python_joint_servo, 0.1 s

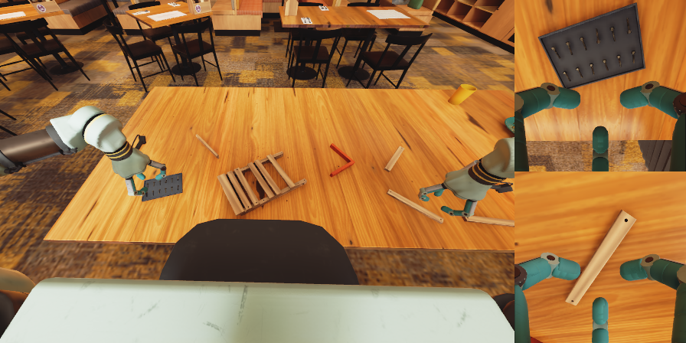R joints 70 86 -85 90 -118 89 17, 367 -588 65, 0 0 -100, -77 63 0, 45, tips 0 -31 133, 26 15 132, -26 15 133. L joints 85 71 -96 116 -126 98 -45, 403 376 94, 0 0 -100, 49 -87 0, 45, tips 0 31 133, 26 -15 132, -27 -15 133. Torso joints 327. Base. Camera 97 1 592, 59 1 -81, 2 -100 0
right.servo_j([1.226, 1.500, -1.486, 1.575, -2.055, 1.560, 0.304])
right.gripper.move(0.045)
right.move_thumb(0.000, -0.031, 0.133)
right.move_index(0.026, 0.015, 0.132)
right.move_middle(-0.026, 0.015, 0.133)
left.servo_j([1.485, 1.239, -1.667, 2.026, -2.194, 1.706, -0.778])
left.gripper.move(0.045)
left.move_thumb(0.000, 0.031, 0.133)
left.move_index(0.026, -0.015, 0.132)
left.move_middle(-0.027, -0.015, 0.133)
torso.move(0.327)
base.move(0.000, 0.000, 0.000)

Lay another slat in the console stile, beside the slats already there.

right.servo_j([1.199, 1.459, -1.542, 1.581, -2.036, 1.456, 0.395])
right.gripper.move(0.046)
right.move_index(0.026, 0.016, 0.133)
right.move_middle(-0.027, 0.016, 0.133)
left.servo_j([1.476, 1.237, -1.669, 2.023, -2.196, 1.695, -0.774])
left.gripper.move(0.046)
left.move_middle(-0.026, -0.015, 0.133)
torso.move(0.331)
